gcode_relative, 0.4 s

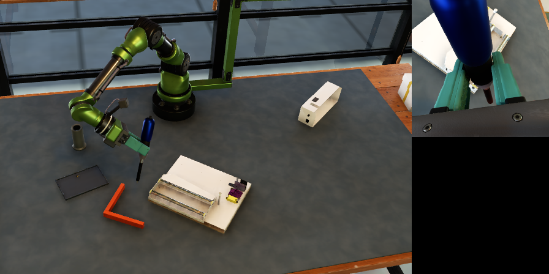R 408 -174 195, 28 77 -57, 90 -1 44, 30. Camera 1477 -307 1243, -70 21 -68, 23 97 7

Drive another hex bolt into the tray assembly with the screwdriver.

G91 G1 X7.4 Y30.8 Z-4.4 A11.6 B16.2 C-9.3 S19.5
